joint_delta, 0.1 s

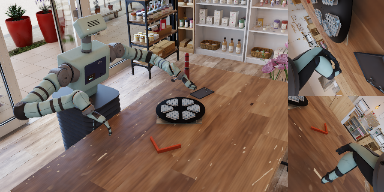R joints 19 81 -3 130 86 -81 62, 454 -319 149, 1 0 -100, 98 17 1, 81, tips 13 -11 103, 18 87 105, 3 89 105. L joints 23 65 -16 105 36 -51 -14, 592 440 89, 57 66 -49, -68 71 16, 0, tips 15 -34 90, 16 -45 91, 6 -37 57. Torso joints 184. Base. Camera 1399 -1148 1007, -55 69 -48, 80 59 -7

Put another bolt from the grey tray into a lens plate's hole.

Rt500500500i500501499m500500500 L502508488505510524478500t500499499i500502499m500500499 B500500500
